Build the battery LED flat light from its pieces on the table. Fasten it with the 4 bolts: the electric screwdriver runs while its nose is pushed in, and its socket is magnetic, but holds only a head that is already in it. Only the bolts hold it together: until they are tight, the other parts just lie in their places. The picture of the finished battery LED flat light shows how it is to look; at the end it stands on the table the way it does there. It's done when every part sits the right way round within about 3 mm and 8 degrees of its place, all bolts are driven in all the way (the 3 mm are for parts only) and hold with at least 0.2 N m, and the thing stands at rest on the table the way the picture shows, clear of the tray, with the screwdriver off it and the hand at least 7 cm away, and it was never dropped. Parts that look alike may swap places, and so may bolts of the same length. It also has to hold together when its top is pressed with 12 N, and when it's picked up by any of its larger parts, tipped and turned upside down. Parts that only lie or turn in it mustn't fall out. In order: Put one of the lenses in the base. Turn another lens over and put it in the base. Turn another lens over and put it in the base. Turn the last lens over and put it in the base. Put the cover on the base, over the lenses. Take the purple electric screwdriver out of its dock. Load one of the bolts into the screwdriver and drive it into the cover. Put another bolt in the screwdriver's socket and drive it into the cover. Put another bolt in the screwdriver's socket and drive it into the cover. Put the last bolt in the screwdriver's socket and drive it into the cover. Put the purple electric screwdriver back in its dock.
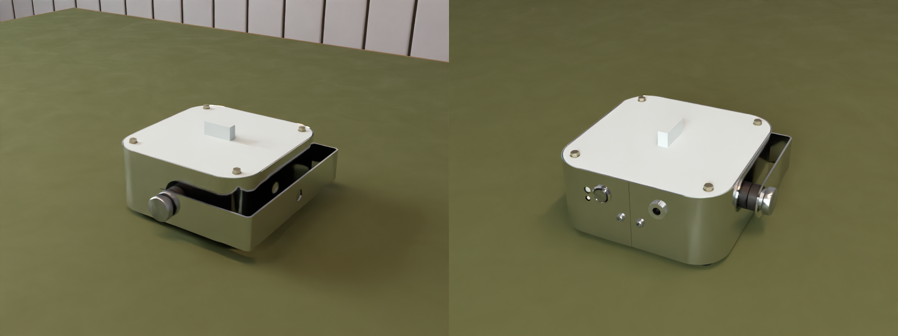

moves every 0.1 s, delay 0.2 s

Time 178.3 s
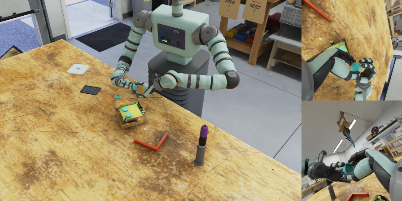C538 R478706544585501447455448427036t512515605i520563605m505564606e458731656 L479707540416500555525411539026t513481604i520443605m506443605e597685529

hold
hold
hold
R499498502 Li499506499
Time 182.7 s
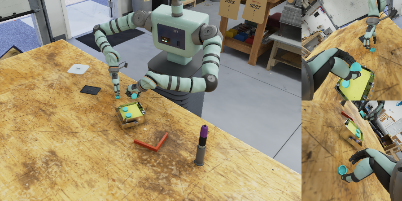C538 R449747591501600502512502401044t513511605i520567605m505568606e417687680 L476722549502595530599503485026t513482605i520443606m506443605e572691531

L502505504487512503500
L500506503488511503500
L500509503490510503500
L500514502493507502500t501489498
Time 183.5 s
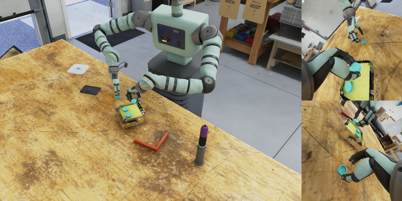C538 R449747591501600502512502401044t513511605i520567605m505568606e417687680 L476733550498600502590502457026t512482605i520443606m505443605e570695534

L502507500
hold
hold
hold
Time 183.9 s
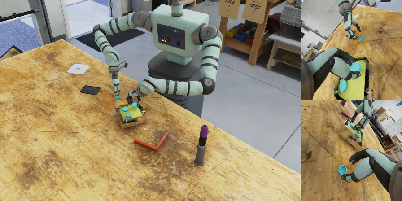C538 R449747591501600502512502401044t513511605i520567605m505568606e417687680 L476738550498600502590502457026t512481605i520443606m505443605e570698535

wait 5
Li499506498
hold
hold
hold
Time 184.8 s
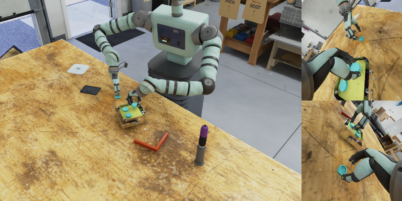C538 R449747591501600502512502401044t513511605i520567605m505568606e417687680 L476738550498600502590502457026t512481605i520443605m505443605e570698535

Lm501504499
hold
L501500501
L500503501
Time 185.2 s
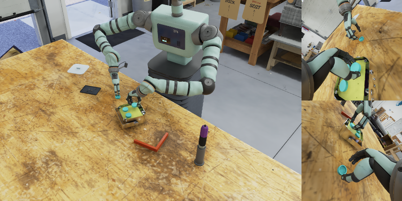C538 R449747591501600502512502401044t513511605i520567605m505568606e417687680 L476738550498600502590502457026t512481605i520443605m505443605e570698535

L500505501500500499500
L500506501
L500505501
L501503502
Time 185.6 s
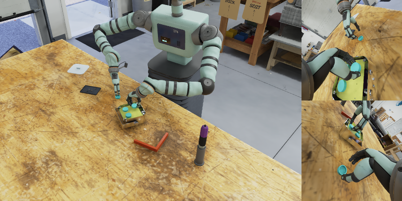C538 R449747591501600502512502401044t513511605i520567605m505568606e417687680 L476740550499600502590502457026t512481605i520443605m506443605e570699536

L502501501
L502500501
L502500501500497500500
L501499501500493500500
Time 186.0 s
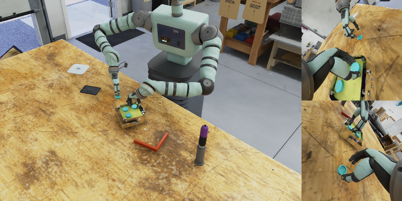C538 R449747591501600502512502401044t513511605i520567605m505568606e417687680 L476742550499600502590501457026t512481605i520443605m506442605e570700537

L501499501500491500500
L502499500500491500500
L502499500500491500500
L501499501500491500500
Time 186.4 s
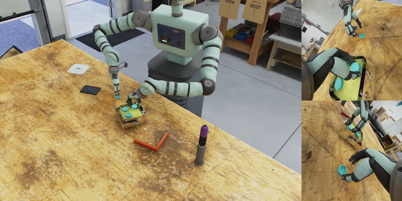C538 R449747591501600502512502401044t513511605i520567605m505568606e417687680 L476742551499600502594501467026t512481605i520443605m506442605e571701537

L501499501500496500500m499505499
L501499501500503500500
L500500501499507500500
L500500501500508501500
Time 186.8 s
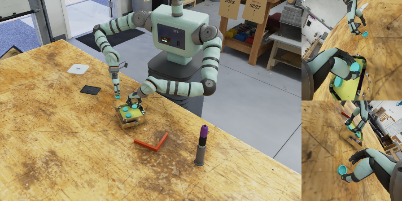C538 R449747591501600502512502401044t513511605i520567605m505568606e417687680 L476742551499600502597501475026t512481605i520443605m505443605e572701537

L501500500500509500500
L501500500500509500500
L501500500500504500500i500506499
L501500499500497500500
